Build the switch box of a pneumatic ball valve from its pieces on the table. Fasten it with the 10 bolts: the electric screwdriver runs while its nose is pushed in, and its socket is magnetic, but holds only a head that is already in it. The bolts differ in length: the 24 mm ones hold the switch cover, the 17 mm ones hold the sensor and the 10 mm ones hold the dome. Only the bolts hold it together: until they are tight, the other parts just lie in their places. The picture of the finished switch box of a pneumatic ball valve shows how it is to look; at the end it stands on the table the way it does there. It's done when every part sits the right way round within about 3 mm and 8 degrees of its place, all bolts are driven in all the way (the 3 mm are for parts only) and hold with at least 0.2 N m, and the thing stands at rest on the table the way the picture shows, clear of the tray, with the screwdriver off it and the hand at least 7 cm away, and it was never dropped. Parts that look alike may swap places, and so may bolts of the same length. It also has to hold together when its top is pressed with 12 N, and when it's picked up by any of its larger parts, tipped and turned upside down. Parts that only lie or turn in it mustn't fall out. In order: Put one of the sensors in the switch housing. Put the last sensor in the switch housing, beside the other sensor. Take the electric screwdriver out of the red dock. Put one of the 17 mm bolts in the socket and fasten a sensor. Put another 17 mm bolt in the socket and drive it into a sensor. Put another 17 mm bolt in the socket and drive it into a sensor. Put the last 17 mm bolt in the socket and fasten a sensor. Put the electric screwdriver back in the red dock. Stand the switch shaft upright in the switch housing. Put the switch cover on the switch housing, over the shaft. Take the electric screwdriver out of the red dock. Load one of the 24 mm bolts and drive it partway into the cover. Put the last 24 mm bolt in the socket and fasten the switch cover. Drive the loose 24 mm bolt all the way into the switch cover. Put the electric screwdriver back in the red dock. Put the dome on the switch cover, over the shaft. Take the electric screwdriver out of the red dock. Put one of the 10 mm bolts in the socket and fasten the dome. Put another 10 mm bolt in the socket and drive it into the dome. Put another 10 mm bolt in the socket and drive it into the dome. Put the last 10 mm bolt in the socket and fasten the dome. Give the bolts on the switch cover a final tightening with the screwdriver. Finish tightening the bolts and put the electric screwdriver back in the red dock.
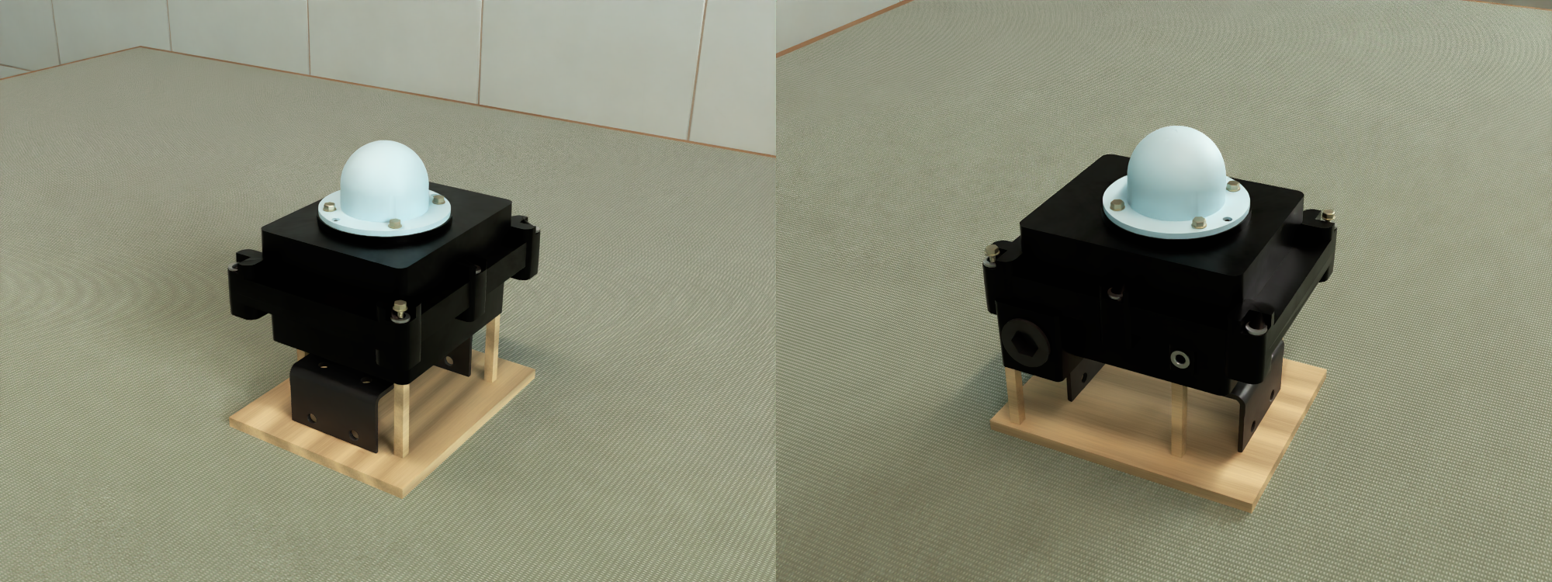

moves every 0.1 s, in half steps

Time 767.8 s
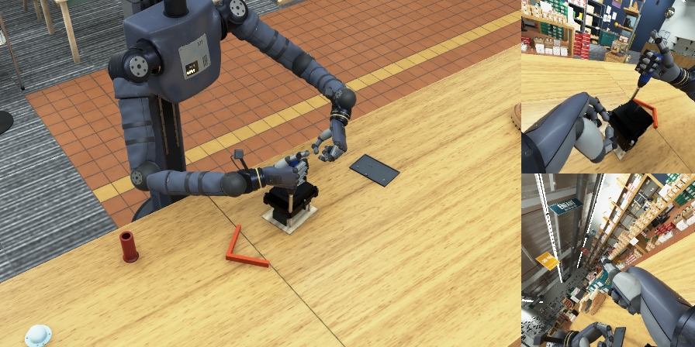C542 R527781586566493574573486433000t567594579i522540576m505536574r489534572l472542575e408811597 L540811618429561465455501590004t518467607i518439608m506457574r490460566l479461560e535797730

hold
hold
hold
hold
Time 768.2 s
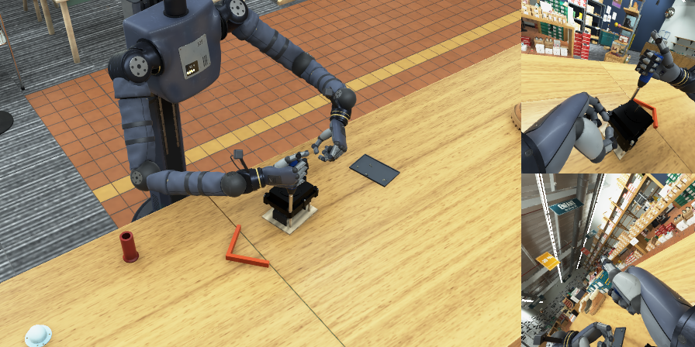C542 R527781586567493574573486433000t567594579i522540576m505536574r489534572l472542575e408812597 L540811618429561465455501590004t518467607i518439608m506457574r490460566l479461560e535797730

hold
hold
hold
hold
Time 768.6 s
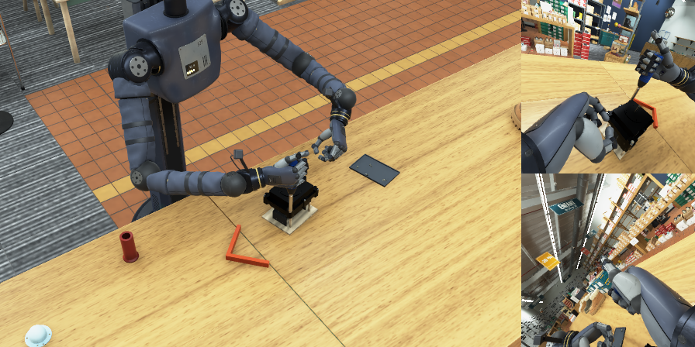C542 R527781586566493574573486433000t567594579i522540576m505536574r489534572l472542575e408812597 L540811618429561465455501590004t518467607i518439608m506457574r490460566l479461560e535797730

hold
R501514497
R497510495
R497496495
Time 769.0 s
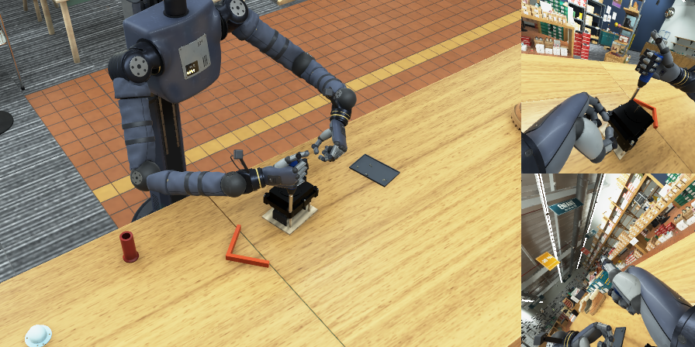C542 R527781585566492574573486433000t567594579i522539576m505536574r489534572l472542575e407812597 L540811618429561465455501590004t518467607i518439608m506457574r490460566l479461560e535797730

R499476498
R500472500
R497472499
R498486501
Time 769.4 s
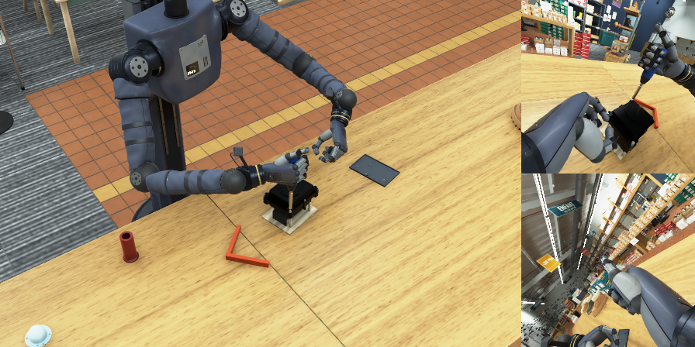C542 R527777585566490574573488433000t567594579i522539576m505536574r489534572l472542575e407810595 L540812617429561465456500590004t518467607i518439608m506457574r490460566l479461560e535797730

R499492503
hold
hold
hold
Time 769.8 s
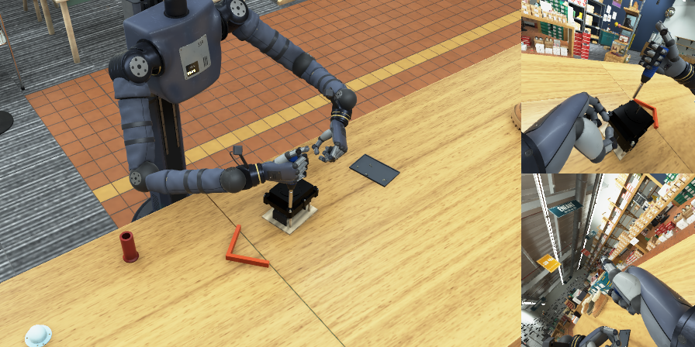C542 R527776585566490574573487433000t567594579i522539576m505536574r489534572l472542575e407810594 L540811617429561465455500590004t518467607i518439608m506457574r490460566l479461560e535797730

hold
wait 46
R499494503
R499478507498498501500
R499460516498496501500e498480477
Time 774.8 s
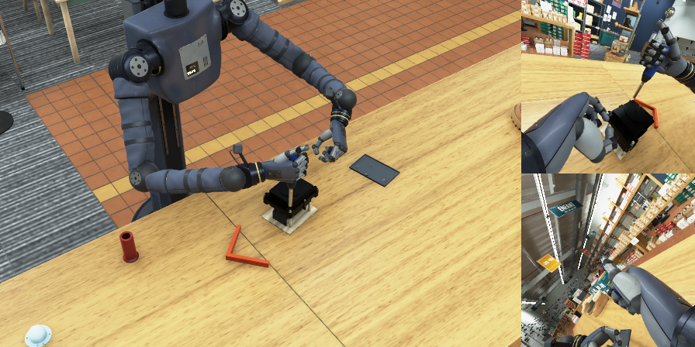C542 R527774586566490575574487433000t567594579i522539576m505536574r489534572l472542575e407809594 L540812617429561465455500590004t518467607i518439608m506457574r490460566l479461560e535797730

R499446536496492500500
R497442559494488501500e496470469
R499448582494486501500
R501464597494484501500
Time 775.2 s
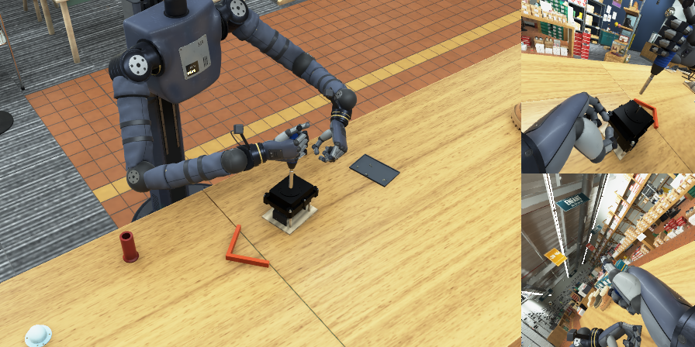C542 R527763598560492580579485440000t567594579i522539576m505536574r489534572l472542575e407804588 L540812617429561465455500590004t518467607i518439608m506457574r490460566l479461560e535797730

R500486604494482501500e508494494
R499502605494482501500
R498522598494484501500
R498540589494484501500
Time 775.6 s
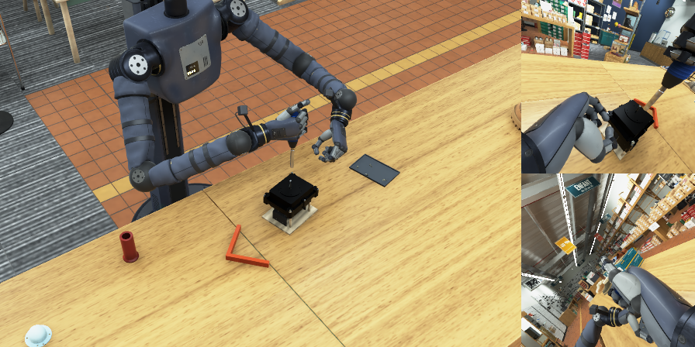C542 R526763620549496587586483451000t567594579i522539576m505536574r489534572l472542575e409804589 L540812617429561465455500590004t518467607i518439608m506457574r490460566l479461560e535797730

R498554572496486500500
R499560554496488500500
R498554529
R501540511
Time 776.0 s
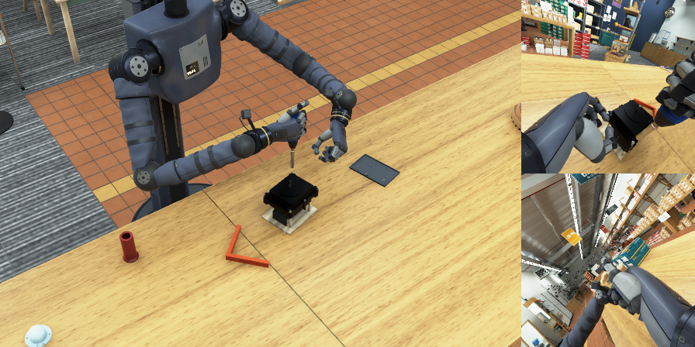C542 R526776633542498591589482458000t567594579i522539576m505536574r489534572l472542575e409811597 L540812617429561465455500590004t518467607i518439608m506457574r490460566l479461560e535797730

R501522502
R500506500498498501500
hold
hold
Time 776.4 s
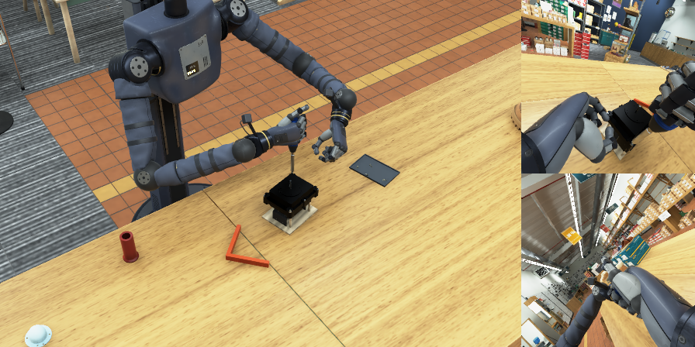C542 R526779633541498591590482459000t567594579i522539576m505536574r489534572l472542575e409813599 L540812617429561465455500590004t518467607i518439608m506457574r490460566l479461560e535797730

hold
hold
hold
hold
hold
R498498501
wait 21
R500500500
R498506501
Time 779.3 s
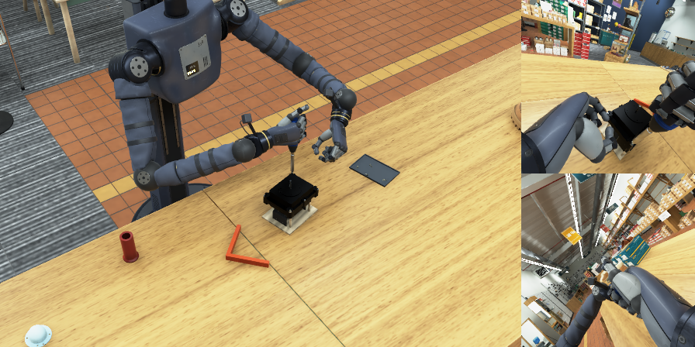C542 R526779633541498591590482459000t567594579i522539576m505536574r489534572l472542575e409813598 L540812617429561465455500590004t518467607i518439608m506457574r490460566l479461560e535797730

R497508499
hold
R500500500
hold
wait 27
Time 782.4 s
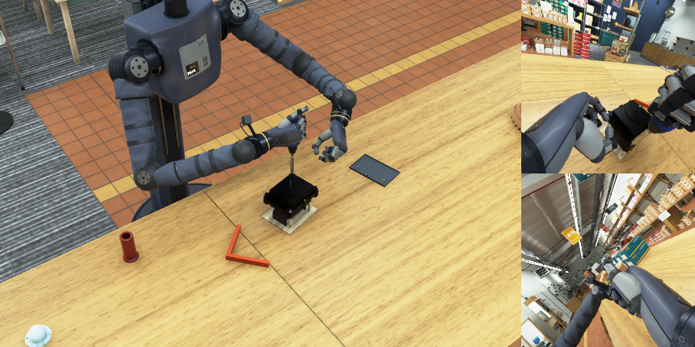C542 R526780633541498591590482459000t567594579i522539576m505536574r489534572l472542575e409813599 L540812617429561465455500590004t518467607i518439608m506457574r490460566l479461560e535797730

R498502501
R501510502
R502518504
R501520506
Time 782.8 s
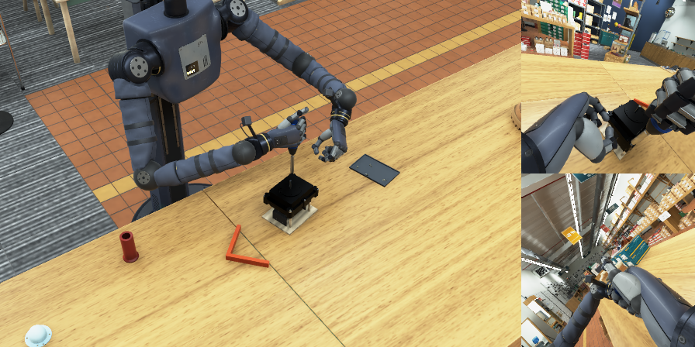C542 R526782633541499591589482459000t567594579i522539576m505536574r489534572l472542575e409814600 L540811617429561465455500590004t518467607i518439608m506457574r490460566l479461560e535797730

R501518506
R502516504
R503516501
hold
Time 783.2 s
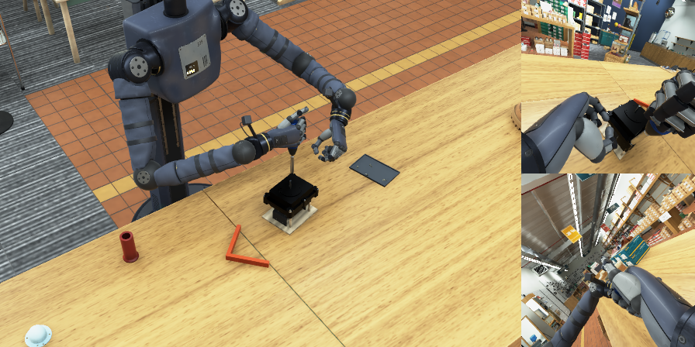C542 R526782634541501591590481460000t567594579i522539576m505536574r489534572l472542575e409814600 L540811618430561465455501590004t518467607i518439608m506457574r490460566l479461560e535797730

hold
hold
hold
hold
